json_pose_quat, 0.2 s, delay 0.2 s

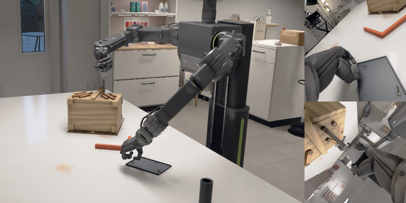R 508 -198 289, 78 59 -21, -62 76 -17, 0, tips 13 39 102, 16 47 104, 4 28 97, -11 39 103, -24 40 91. L 548 253 26, -15 -17 -97, -75 67 0, 4, tips 14 -28 91, 15 -51 92, 6 -37 62, -8 -34 56, -17 -32 50. Base. Camera 1152 1484 622, -47 -84 -26, -88 48 4
{"right": {"position": [0.508, -0.198, 0.289], "rotation": [0.613, -0.311, 0.711, 0.148], "gripper": 0.000, "thumb": [0.013, 0.039, 0.102], "index": [0.016, 0.047, 0.104], "middle": [0.004, 0.028, 0.097], "ring": [-0.011, 0.039, 0.103], "little": [-0.024, 0.040, 0.091]}, "left": {"position": [0.548, 0.253, 0.026], "rotation": [0.104, 0.406, -0.907, 0.049], "gripper": 0.004, "thumb": [0.014, -0.028, 0.091], "index": [0.015, -0.051, 0.092], "middle": [0.006, -0.037, 0.062], "ring": [-0.008, -0.034, 0.056], "little": [-0.017, -0.032, 0.050]}, "base": [0.000, 0.000, 0.000]}

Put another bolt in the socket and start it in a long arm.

{"right": {"position": [0.508, -0.198, 0.284], "rotation": [0.613, -0.310, 0.712, 0.148], "thumb": [0.010, 0.050, 0.098], "index": [0.016, 0.038, 0.101], "middle": [0.004, 0.027, 0.096], "little": [-0.024, 0.039, 0.091]}, "left": {"ring": [-0.008, -0.034, 0.055]}}
